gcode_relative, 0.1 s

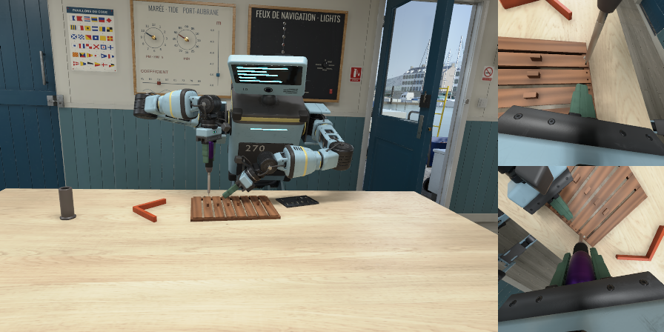R 410 -268 930, -1 -1 -100, 86 -50 0, 34. L 425 -198 789, -13 -73 -67, -98 18 -1, 0. Base. Camera 1620 -242 1194, -97 11 -23, 10 99 4

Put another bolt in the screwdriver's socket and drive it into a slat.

T1 G91 G1 X0.1 Y-0.1 Z-2.1 A0.0 B0.0 C0.0 S0.0
T2 G91 G1 X0.0 Y0.0 Z0.0 A0.0 B0.0 C0.0 S0.4
